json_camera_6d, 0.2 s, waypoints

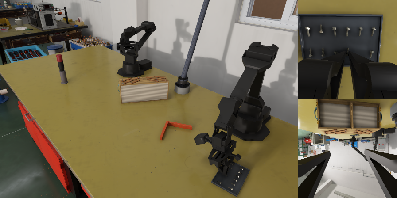R -111 -285 1367, 32 73 -60, 94 -15 32, 66. L 286 278 814, 14 92 36, -67 35 -65, 6. Camera 664, 1 -86 -50
{"right": {"position": [-0.111, -0.285, 1.367], "rotation": [-0.138, 0.667, 0.733, 0.936, -0.153, 0.315], "gripper": 0.066}, "left": {"position": [0.286, 0.278, 0.814], "rotation": [0.725, 0.155, -0.671, -0.675, 0.353, -0.648], "gripper": 0.006}}

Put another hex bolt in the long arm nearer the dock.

{"right": {"position": [-0.111, -0.285, 1.367], "rotation": [-0.137, 0.667, 0.733, 0.936, -0.154, 0.316], "gripper": 0.066}, "left": {"position": [0.287, 0.277, 0.815], "rotation": [0.726, 0.156, -0.669, -0.673, 0.361, -0.646], "gripper": 0.000}}
